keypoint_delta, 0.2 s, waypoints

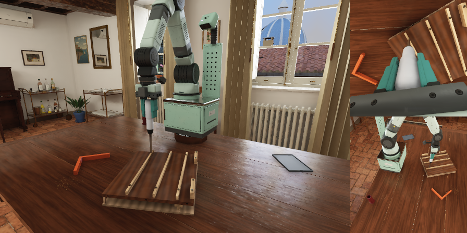R -106 180 756, 1 100 2, 89 0 -46, 34. Camera 406, 0 24 97, 100 1 0

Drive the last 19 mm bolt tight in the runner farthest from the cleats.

R500500500530500484470500515
